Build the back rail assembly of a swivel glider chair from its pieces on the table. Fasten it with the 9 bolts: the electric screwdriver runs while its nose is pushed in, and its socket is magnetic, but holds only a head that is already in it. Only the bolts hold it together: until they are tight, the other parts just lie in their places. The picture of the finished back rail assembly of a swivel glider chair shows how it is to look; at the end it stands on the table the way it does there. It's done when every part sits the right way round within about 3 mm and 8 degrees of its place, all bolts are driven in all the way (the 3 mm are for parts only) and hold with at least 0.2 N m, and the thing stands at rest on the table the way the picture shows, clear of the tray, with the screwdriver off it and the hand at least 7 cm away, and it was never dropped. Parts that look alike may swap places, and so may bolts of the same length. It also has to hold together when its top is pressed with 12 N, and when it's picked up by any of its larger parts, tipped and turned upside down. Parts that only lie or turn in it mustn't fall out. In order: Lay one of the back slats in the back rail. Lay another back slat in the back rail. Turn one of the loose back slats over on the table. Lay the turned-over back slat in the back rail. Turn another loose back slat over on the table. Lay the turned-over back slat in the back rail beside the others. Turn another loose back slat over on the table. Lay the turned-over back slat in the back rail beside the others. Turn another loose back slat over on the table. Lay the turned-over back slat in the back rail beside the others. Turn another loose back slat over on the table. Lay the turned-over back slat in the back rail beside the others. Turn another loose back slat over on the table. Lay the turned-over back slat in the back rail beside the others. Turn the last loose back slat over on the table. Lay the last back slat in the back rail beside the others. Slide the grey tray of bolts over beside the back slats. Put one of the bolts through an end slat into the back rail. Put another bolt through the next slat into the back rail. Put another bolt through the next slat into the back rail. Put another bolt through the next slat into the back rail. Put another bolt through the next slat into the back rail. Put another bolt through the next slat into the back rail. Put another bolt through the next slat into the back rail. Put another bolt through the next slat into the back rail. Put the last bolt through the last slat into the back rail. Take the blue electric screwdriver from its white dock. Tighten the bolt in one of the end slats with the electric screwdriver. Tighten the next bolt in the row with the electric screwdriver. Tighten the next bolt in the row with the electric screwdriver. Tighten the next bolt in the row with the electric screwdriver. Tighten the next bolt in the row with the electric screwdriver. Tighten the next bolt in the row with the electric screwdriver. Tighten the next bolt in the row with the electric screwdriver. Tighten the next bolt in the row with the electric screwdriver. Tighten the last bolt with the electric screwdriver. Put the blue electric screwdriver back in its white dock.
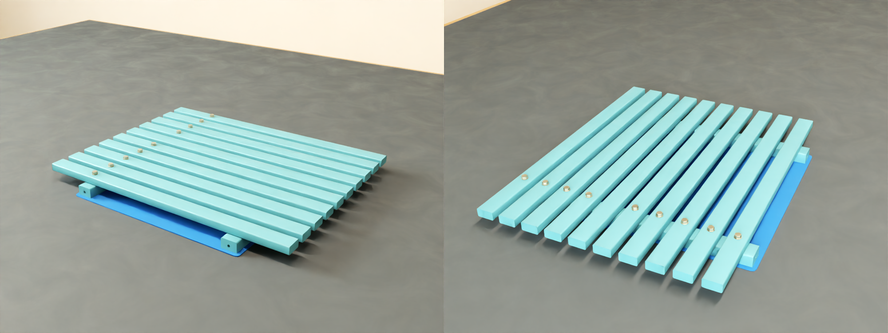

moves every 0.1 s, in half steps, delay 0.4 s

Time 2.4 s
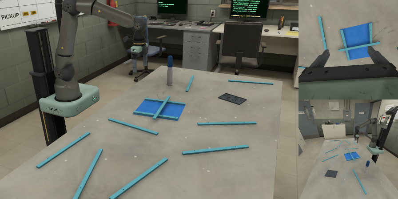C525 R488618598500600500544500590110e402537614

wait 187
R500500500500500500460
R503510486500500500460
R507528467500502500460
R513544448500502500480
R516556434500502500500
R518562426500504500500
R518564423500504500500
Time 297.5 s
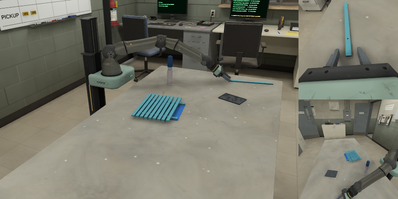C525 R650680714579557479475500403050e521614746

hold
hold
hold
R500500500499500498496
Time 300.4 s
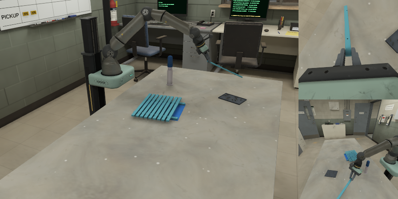C525 R605640706549587508517500401017e498563736

R453448476489476527500
R462450472488476525500
R471452471488474525500
R476456468487474523500
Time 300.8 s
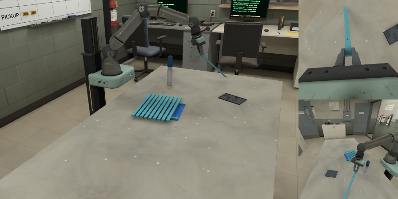C525 R590627703529595511536500407017e492557734

R482462466484476523500
R486462464483476521500
R488464465483476521500
R479466466482476519500
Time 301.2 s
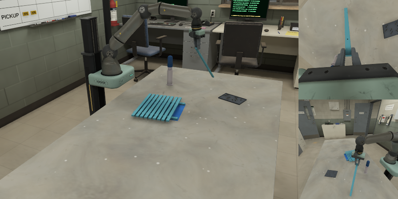C525 R582616697509599506554500416017e494558731

R473472467481474518500
R472472466481474518500
R477478465481476518500
R484482465479476516500
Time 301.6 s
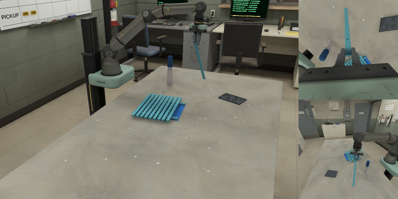C525 R578608689492599493569500428017e500565727

R492482462476474514500
R499486460476474514500
R507490460477476513500
R518494459476476511500
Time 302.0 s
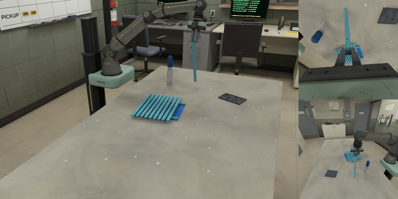C525 R572602681482595475582500443017e501566727

R525500459475474509500
R532508457474474508500
R539514454473476506500
R549520455474476505500
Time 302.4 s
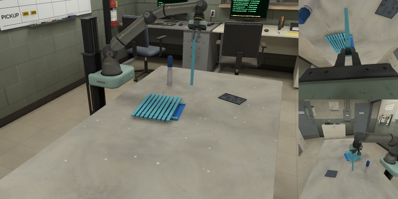C525 R573599672480587454591500460017e502567729

R543524457474474505500
R518532459473474503500
R494538466472474502500
R478542471474474501500
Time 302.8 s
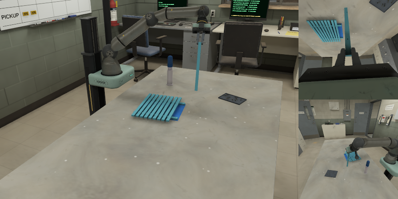C525 R581602662485574434598500478017e505571731

R473546492478478500500
R476544533486486500500
R485542570497494499500
R490540586512500499500
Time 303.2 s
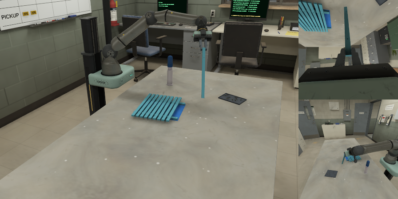C525 R584609654498558419600500498017e504571738

R492542585523502502500
R495550585530500502500
R495554585533500502500
R492556582534500504500
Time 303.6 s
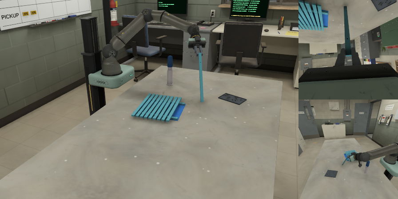C525 R580619663507552415600500508017e498567752

R493562577536500503500
R495568571536500503500
R497574567536500503500
R497580560537500502500
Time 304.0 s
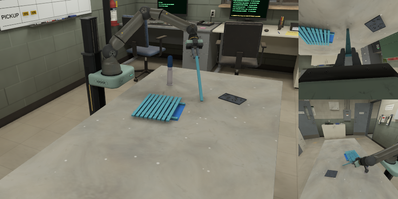C525 R578630682505569428600500507017e494564755

R496584551540500502500
R496586541538500503500
R496588534537500502500
R496588527537500502500
